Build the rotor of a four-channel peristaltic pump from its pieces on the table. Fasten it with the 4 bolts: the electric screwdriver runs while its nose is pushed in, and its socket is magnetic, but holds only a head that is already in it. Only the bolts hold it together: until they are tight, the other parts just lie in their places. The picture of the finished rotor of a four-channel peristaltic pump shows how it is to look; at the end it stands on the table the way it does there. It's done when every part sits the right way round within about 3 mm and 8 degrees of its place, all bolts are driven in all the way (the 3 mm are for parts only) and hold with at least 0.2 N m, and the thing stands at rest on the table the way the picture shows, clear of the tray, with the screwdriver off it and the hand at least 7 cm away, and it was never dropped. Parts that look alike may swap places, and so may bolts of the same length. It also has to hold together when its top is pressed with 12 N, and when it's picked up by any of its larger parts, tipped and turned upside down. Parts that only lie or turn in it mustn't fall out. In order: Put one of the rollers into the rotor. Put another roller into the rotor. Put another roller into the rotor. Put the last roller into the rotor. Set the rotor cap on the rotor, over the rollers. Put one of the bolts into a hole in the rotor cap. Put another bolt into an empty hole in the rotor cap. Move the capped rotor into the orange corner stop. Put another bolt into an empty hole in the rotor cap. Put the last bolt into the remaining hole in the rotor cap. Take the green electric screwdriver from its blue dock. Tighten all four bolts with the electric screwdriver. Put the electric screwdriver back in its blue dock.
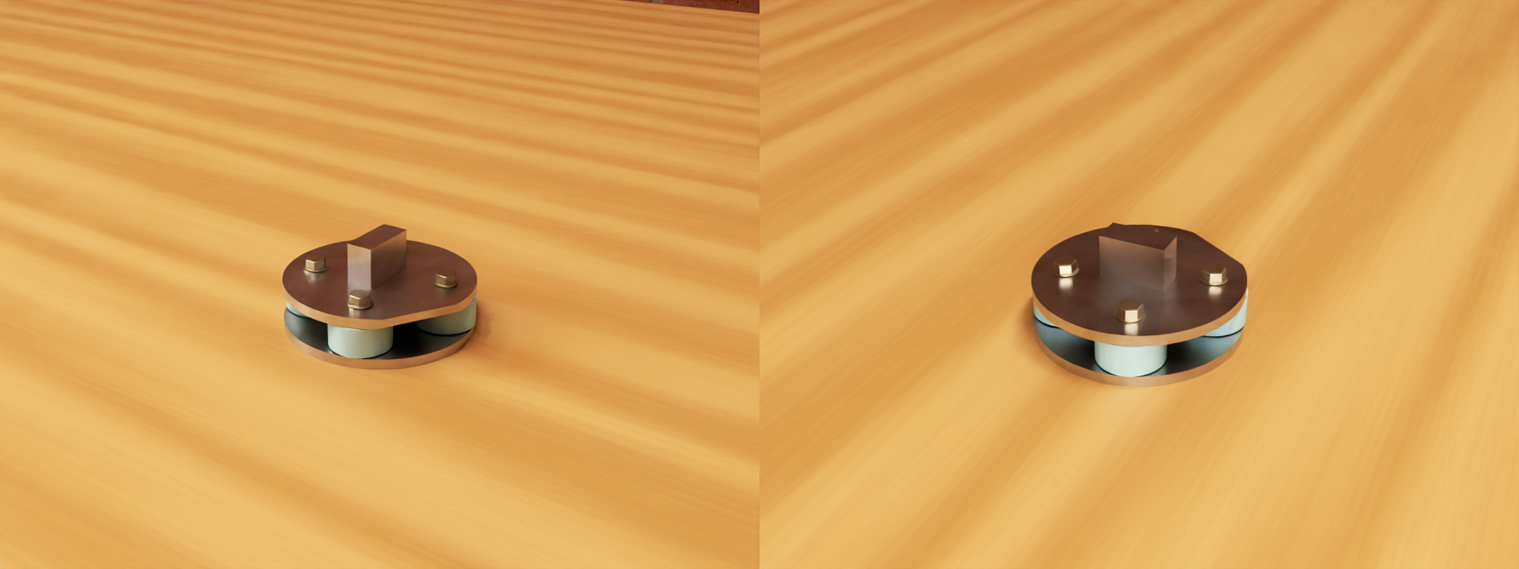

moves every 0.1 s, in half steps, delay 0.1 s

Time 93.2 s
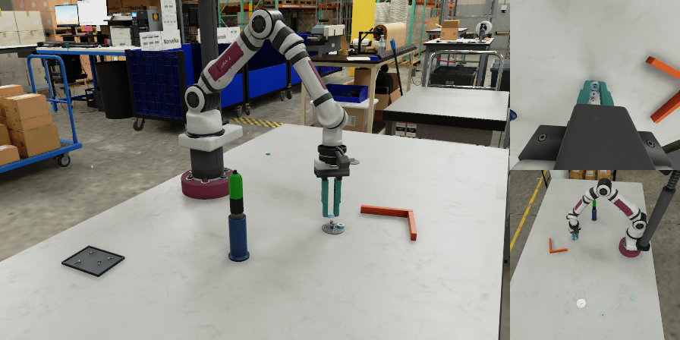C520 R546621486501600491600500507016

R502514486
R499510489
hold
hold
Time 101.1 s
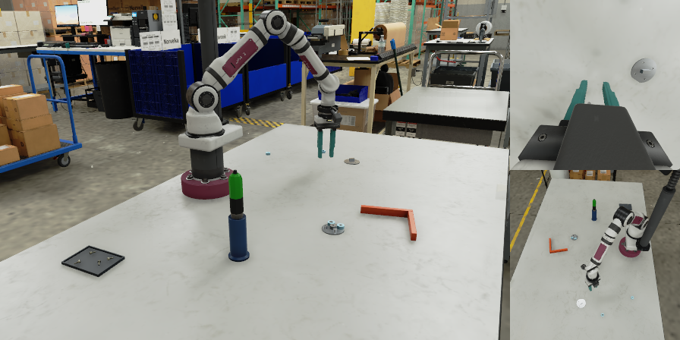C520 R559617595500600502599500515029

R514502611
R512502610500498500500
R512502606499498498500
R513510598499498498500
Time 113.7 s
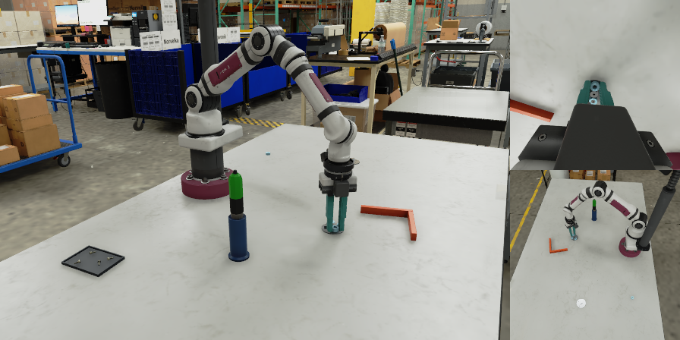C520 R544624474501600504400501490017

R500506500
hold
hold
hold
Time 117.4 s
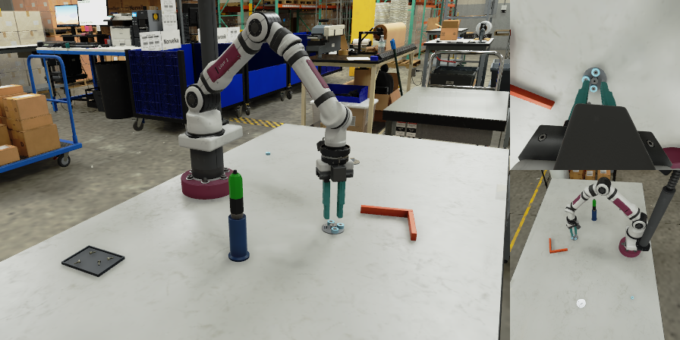C520 R543617481501600500401501486024

R491496609501480502500
R488500608501478502500
R486502607503476501500
R485502610503474501500
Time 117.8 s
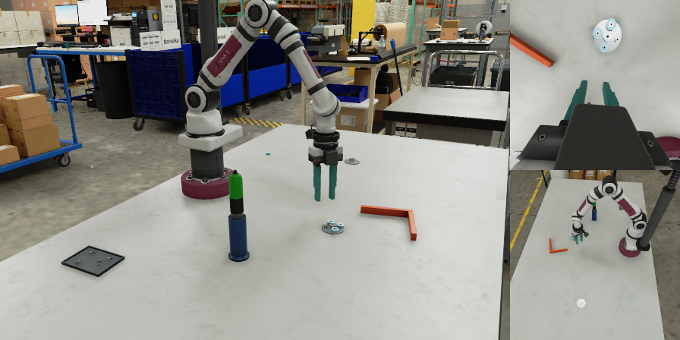C520 R541616504501600499404501471030

R485502610504474503500
R485502610504472503500
R487502609504472500500
R487500609504472500500
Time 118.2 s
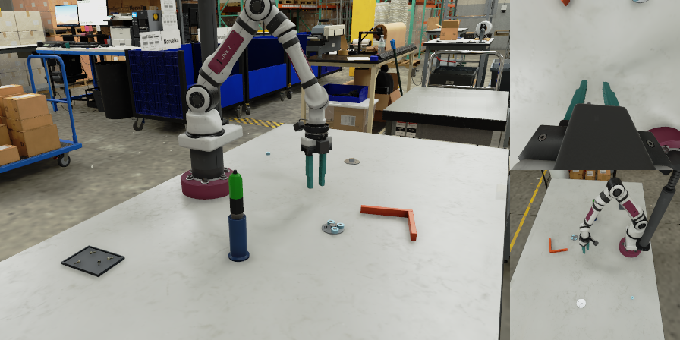C520 R538616527500600499412500452030

R485500610503470501500
R482502609503470501500
R479502608504470503500
R475502608504470503500
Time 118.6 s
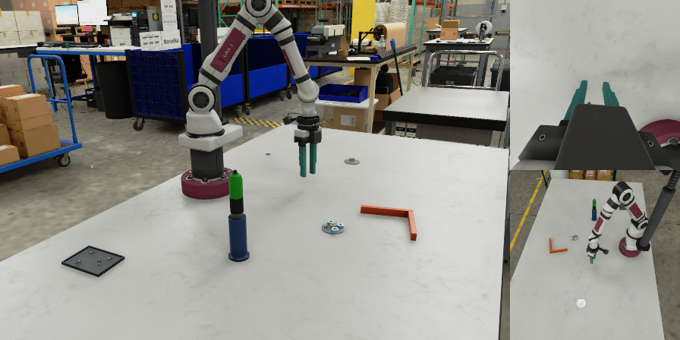C520 R535616550500600499424500435030

R474502606505470502500
R473502604505472502500
R468502603504472500500
R463502603503472501500
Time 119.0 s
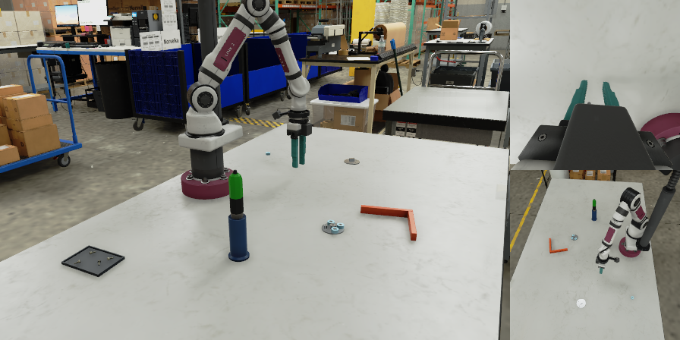C520 R530617572499600499440499420030

R463502603504472503500
R463500603504472503500
R460500604505474502500
R457502603504476503500
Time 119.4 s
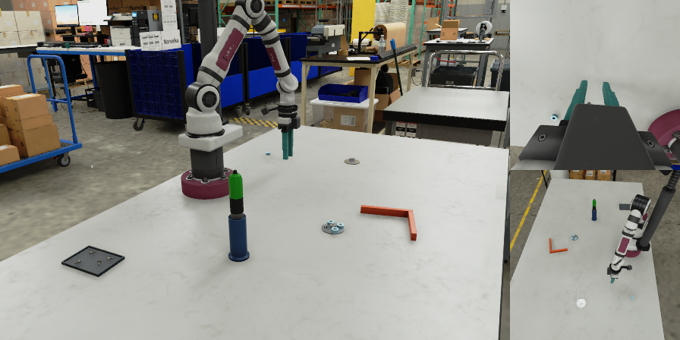C520 R523617594499600499458499409030

R454504603503478501500
R454504601503478501500
R458506596504480503500
R463512587504484503500
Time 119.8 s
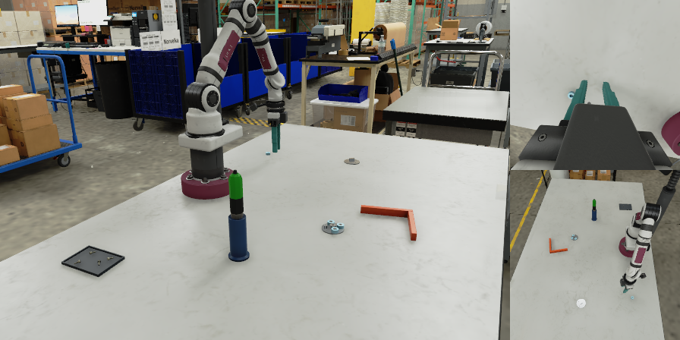C520 R514617616500600499474499403030

R474522564504490503500
R486530536504494503500
R494526514
R498512505
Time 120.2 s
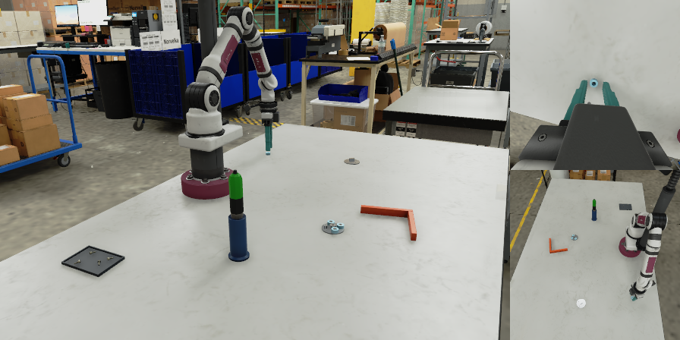C520 R508622629498600499482499402030

R499504503502500499500
hold
R500500500
hold
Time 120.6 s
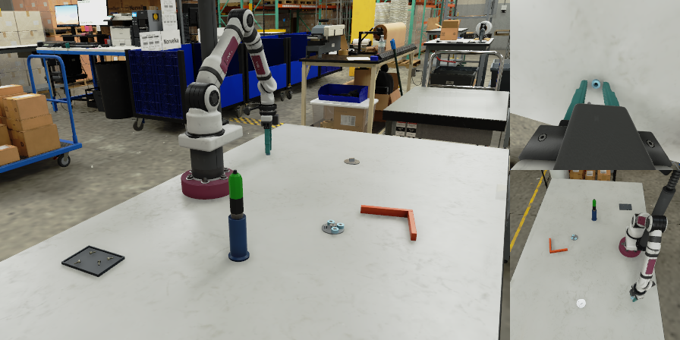C520 R508623630499600500483500402030

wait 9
R499504498
R500514496
R500516496
hold
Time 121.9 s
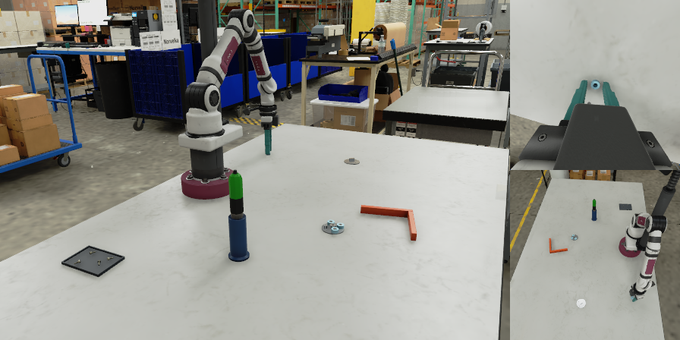C520 R508625629498600500483500402030

hold
R500500500500500500470
hold
hold
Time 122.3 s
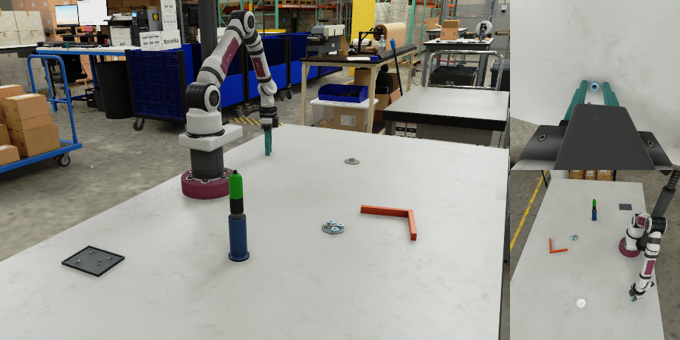C520 R508626629498600501483500402025

hold
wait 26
R502498499
R502482495
R505464487500502500500
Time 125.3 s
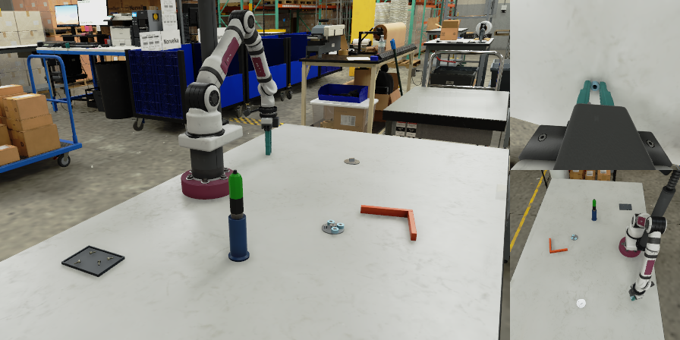C520 R508625629498600500483500402017

R517460463501514497500
R529468432501530497500
R537478413498538496500
R541488406498544496500
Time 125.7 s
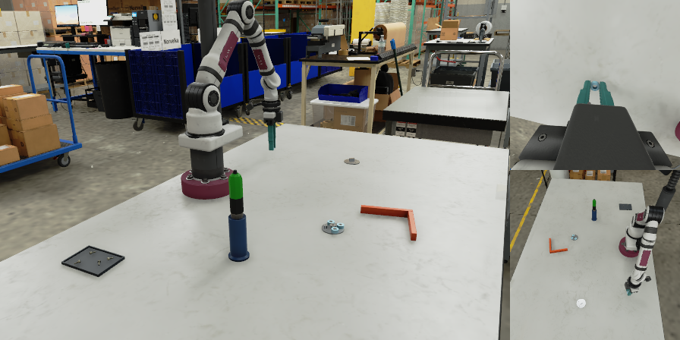C520 R512617619500600503468502405017

R542494404500548496500
R542498404499552494500
R542500404499554494500
R544500403501556493500
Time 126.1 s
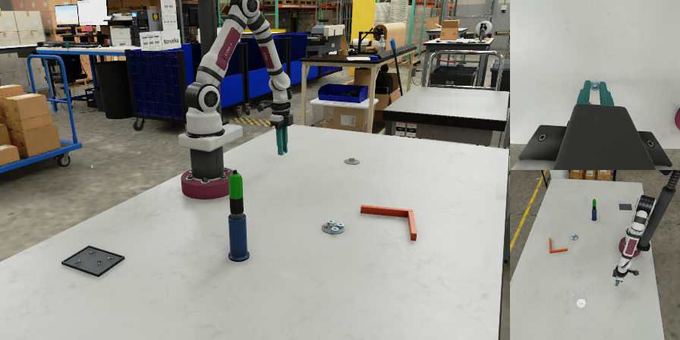C520 R521616598504600503437505423017

R543498401501560493500
R538496401501562493500
R533498399504562494500
R530498398504564494500
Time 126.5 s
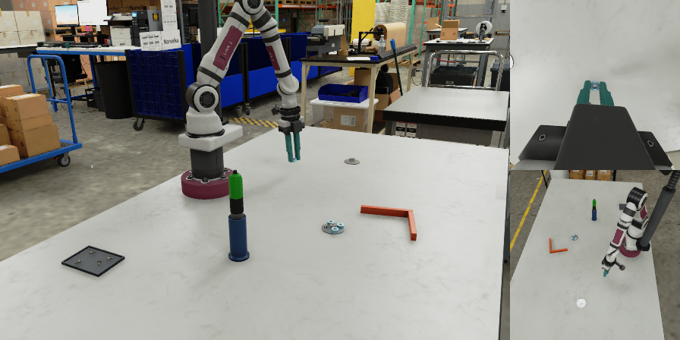C520 R529616578509599504410510457017

R528498397504564494500
R525498396505564493500
R520498395506564495500
R513502395506564495500
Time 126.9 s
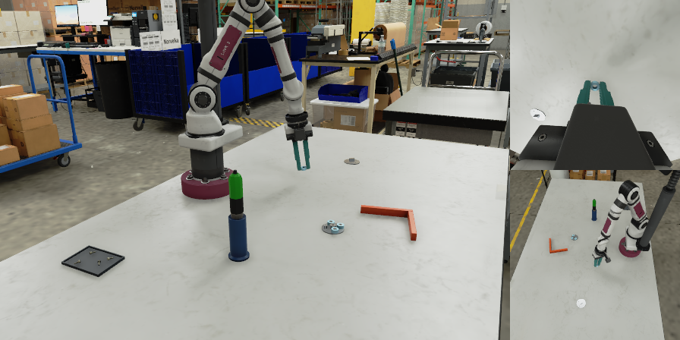C520 R534616557515599505401515504017

R507502392508564494500
R501500388509564496500
R496502388509564496500
R493506390509562496500
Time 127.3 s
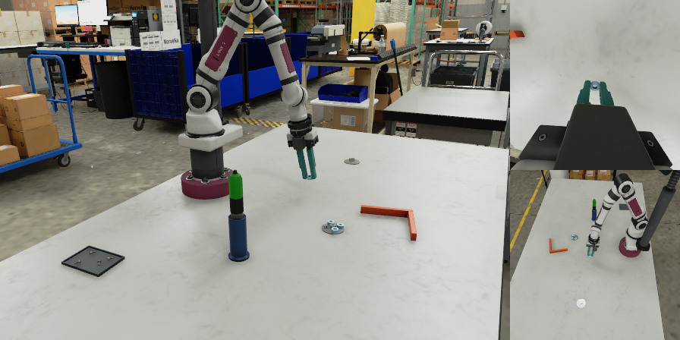C520 R536615535521598505415516550017

R495508391509560496500
R499506394511558495500
R497502394512554497500
R497496394510552497500
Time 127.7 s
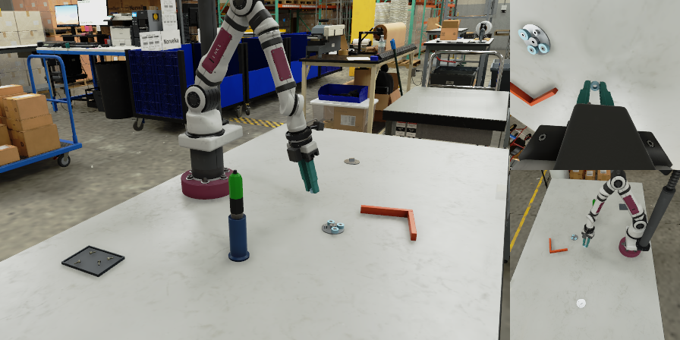C520 R536615512526596505444511582017

R497498394510548497500
R495502395510546497500
R499510402508540498500
R505518415505532497500
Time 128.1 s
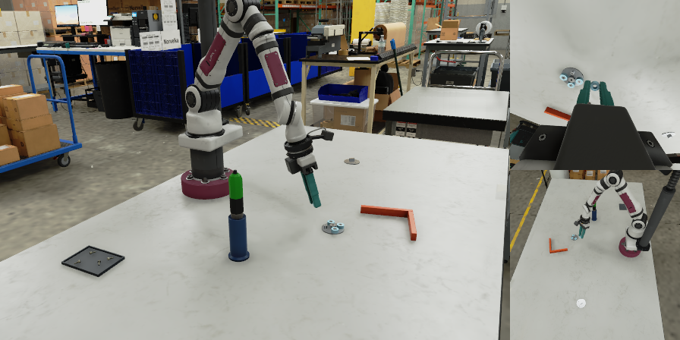C520 R536615490529595504476504597017

R509524442504522498500
R513528471502512499500
R510520488
R505508496
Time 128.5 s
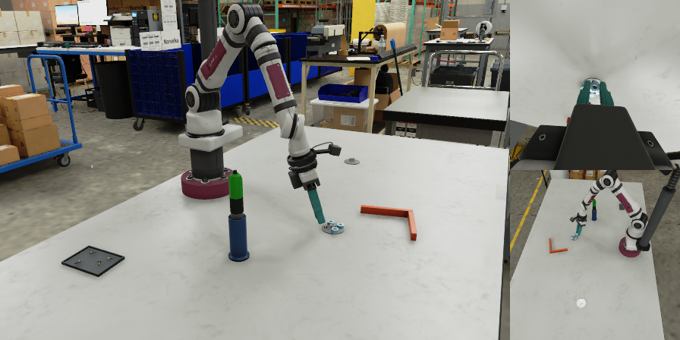C520 R538620480530595503489500599017

R500502500
hold
hold
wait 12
R504504500
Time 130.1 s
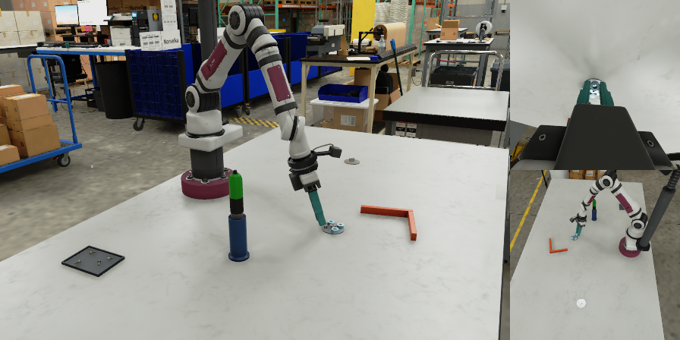C520 R538621480531595503489501599017

R511510499498502501500
R513512500
R509508500
hold
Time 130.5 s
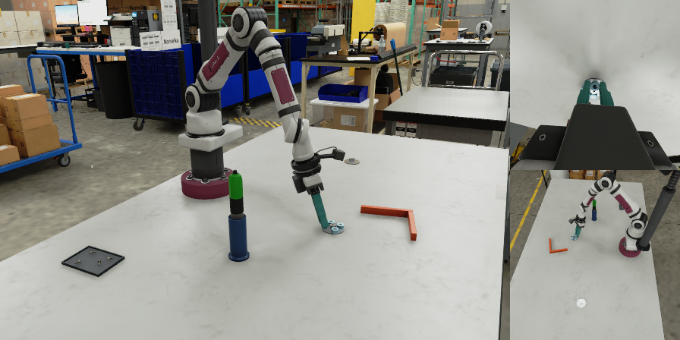C520 R540623480530595502490501599017

hold
hold
hold
R502500499500500504500
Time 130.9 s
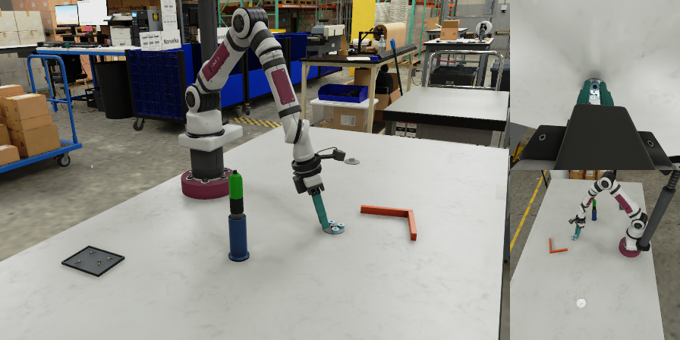C520 R540623480530595502490502599017

R502500499500500509500
R503500501499500516500
R503500501498500523500
R500502500496500529500
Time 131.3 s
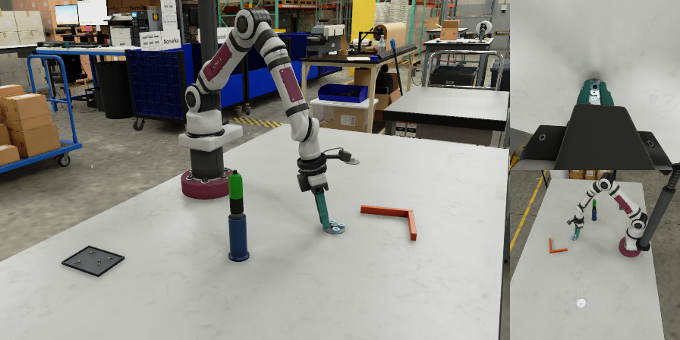C520 R540623480522598501490501599017

R501502497496500529500
R501502497496500524500
R499504498498500514500
R500506500498500505500
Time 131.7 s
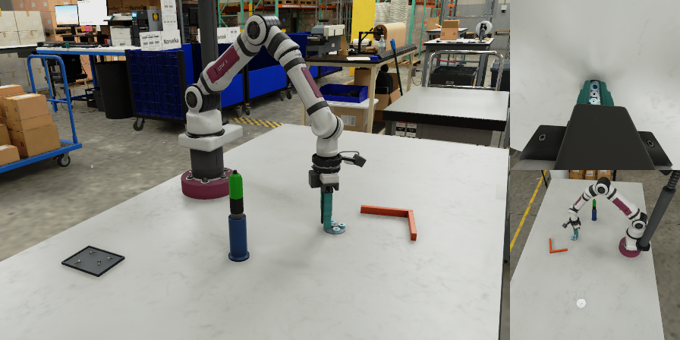C520 R540624480503600499490501599017

R500506500
hold
hold
hold
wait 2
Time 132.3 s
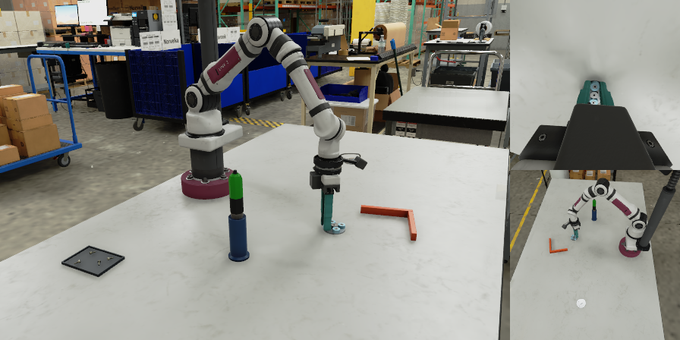C520 R540625480502600499490501599017

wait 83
R500500500501500502515
R500500500501500502505
hold
hold
hold
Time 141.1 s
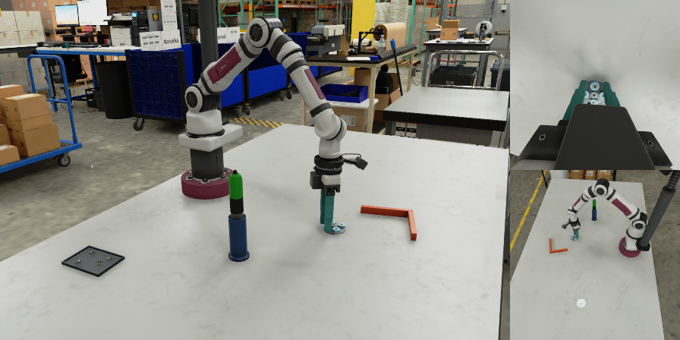C520 R540625480501600499490501599031

hold
R500498500
R500478504
R502460513500496500500
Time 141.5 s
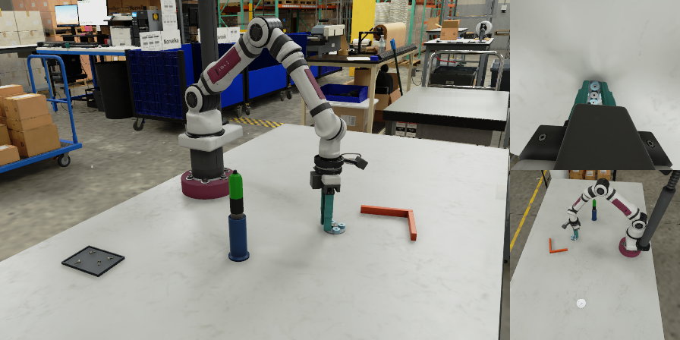C520 R540624480501600499490501599022

R514462542500488500500
R525476574500478500508
R531488590502472499500
R533494595503468501500
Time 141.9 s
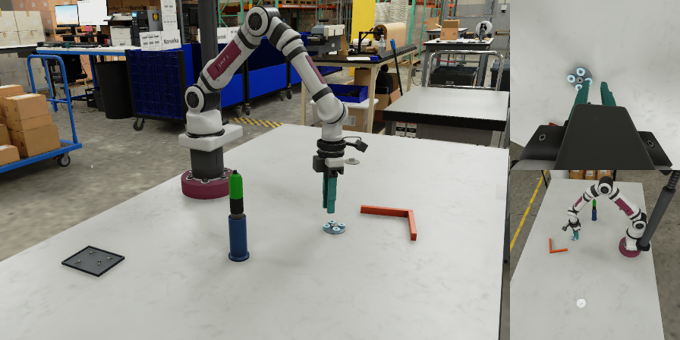C520 R544617491501600498478502598022

R534498597503466501500
R535500599502464499500
R535500599502462499500
R535500599503458501500
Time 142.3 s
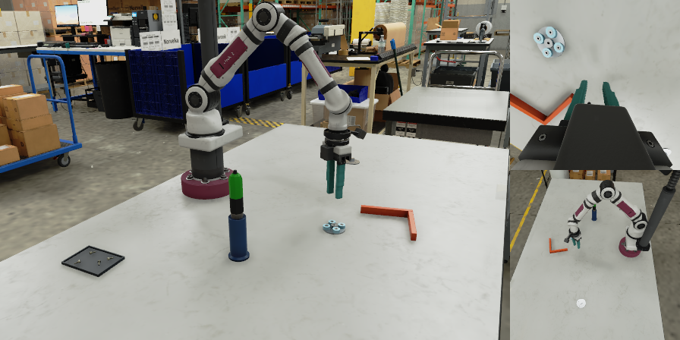C520 R551616512501600499454502589030

R534500597504458500500
R534500597504456500500
R535500599504456498500
R533500600504456498500
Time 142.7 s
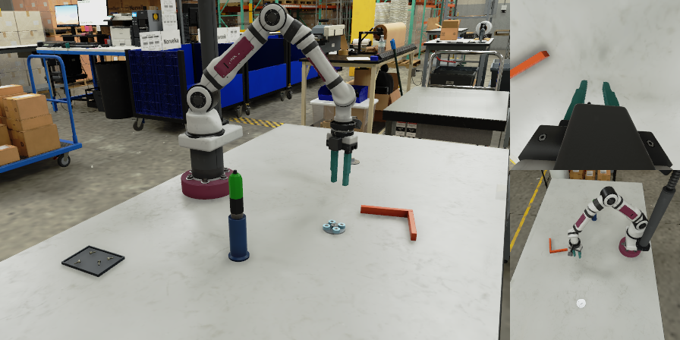C520 R558616532501600500428501569030

R533500600503456501500
R532502598503456501500
R532502598504456498500
R532500598504456498500
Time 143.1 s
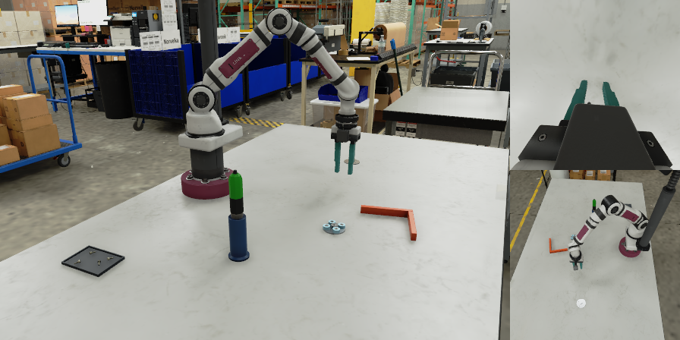C520 R565616553500600500409500542030

R533500600502458499500
R534500601502458499500
R534500601504460498500
R535498599504462498500
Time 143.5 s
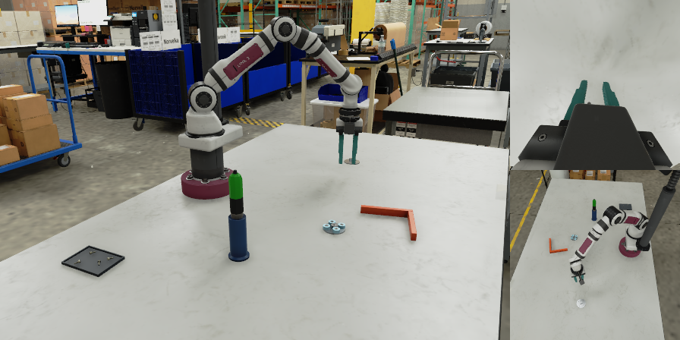C520 R572616574500600500401500512030

R534500597502466499500
R534504597502468499500
R532510589502472499500
R528516575504478498500
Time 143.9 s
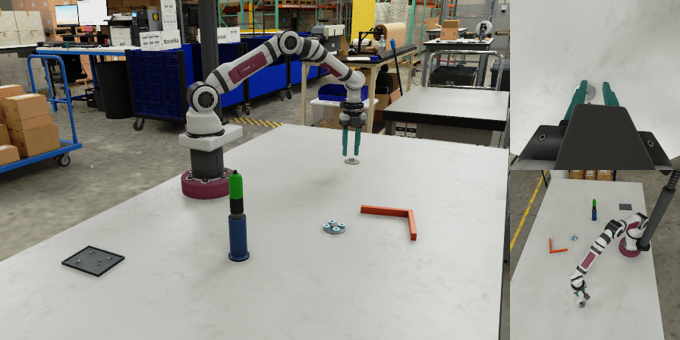C520 R579616594500600500401500487030

R518526551504486498500
R510530524
R504520509502498499500
hold
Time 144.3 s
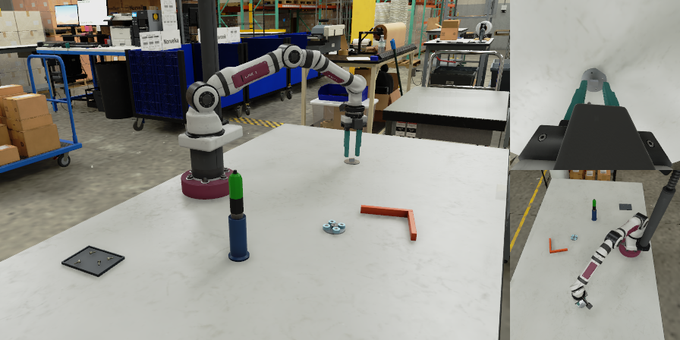C520 R582621603500600501402500479030

hold
hold
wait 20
R500506500
R501518502
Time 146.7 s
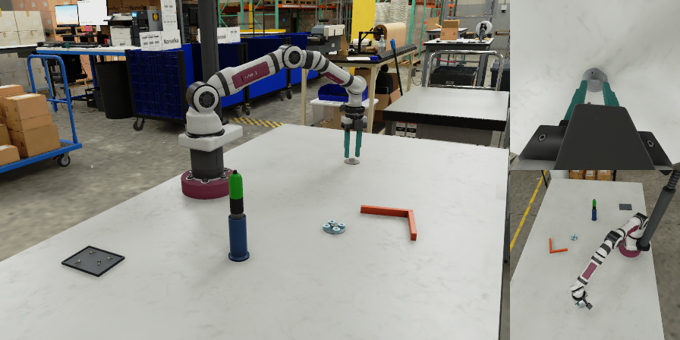C520 R582621603500600502402500479030

R501524502
hold
hold
hold
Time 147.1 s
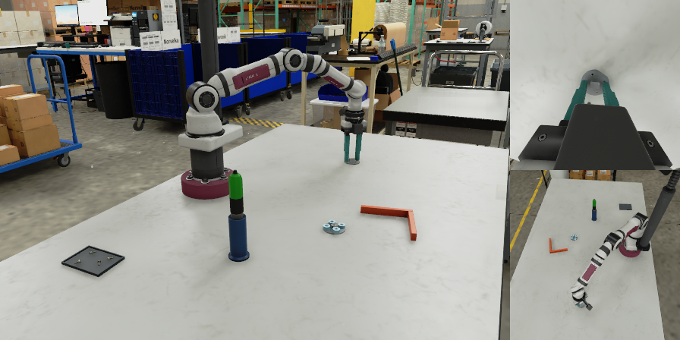C520 R582625604500600502402500479030

R502500499500500500470
hold
hold
hold
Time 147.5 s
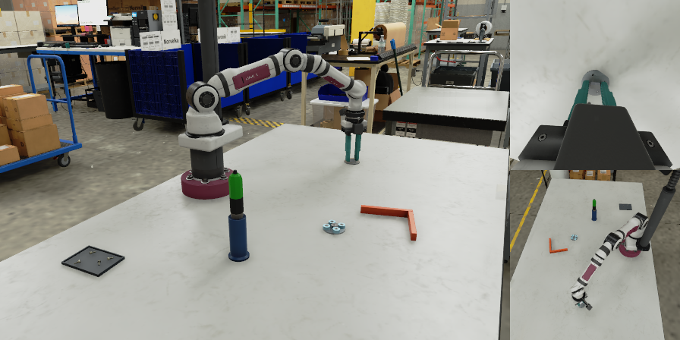C520 R582625603500600502402500479017

hold
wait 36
R496486497
R494462492
R489452468500510500500
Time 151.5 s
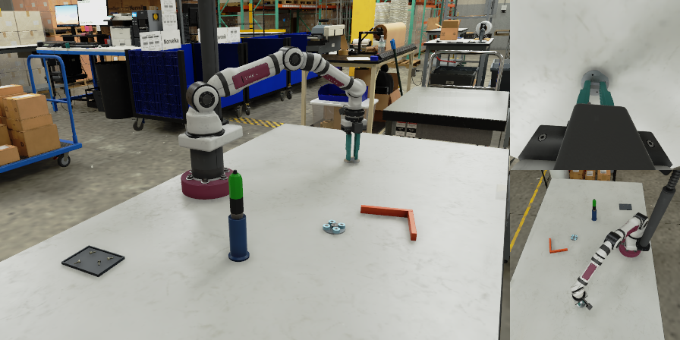C520 R582623603500600502402501479017

R479460435500524500500
R469470410499534503500
R461478399499540503500
R458486396499544503500
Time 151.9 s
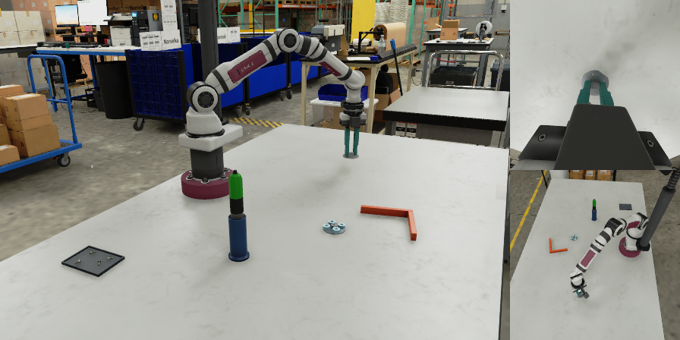C520 R577615589501600503400501497017

R460494395496546502500
R462498396496550502500
R464498395499554503500
R464498395499556503500
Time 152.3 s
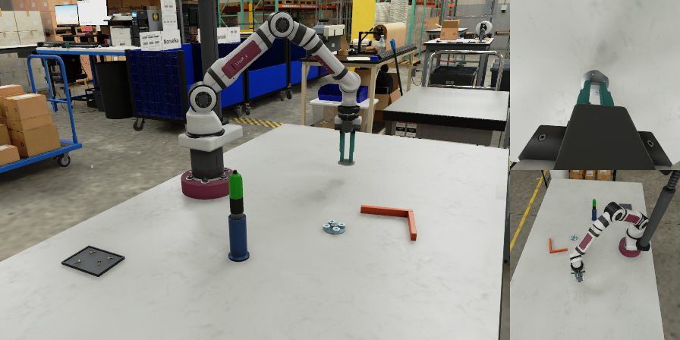C520 R569613567502600503405501532017

R461500394496556502500
R461500394496556502500
R463500393498558501500
R465500392498558501500
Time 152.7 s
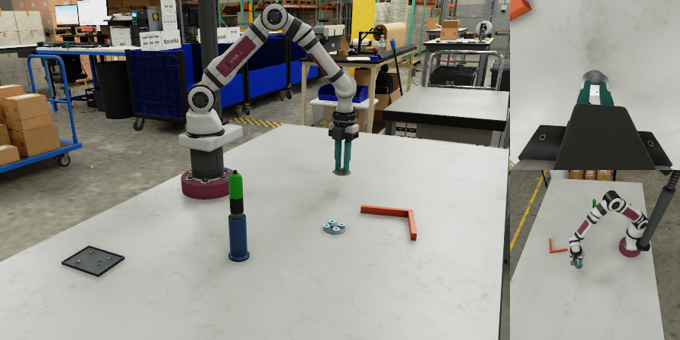C520 R561613544502600502427500568017

R468500393497556504500
R469500395497556504500
R467502396498556501500
R464502395498554501500
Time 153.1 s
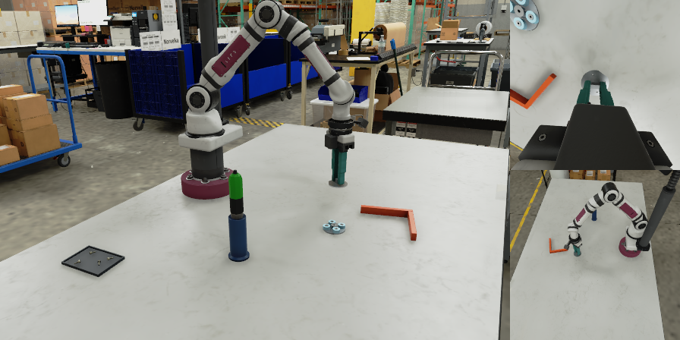C520 R554613522502600502461499592017

R462500396496552502500
R462498396496548502500
R463496393496544502500
R466500399498540501500
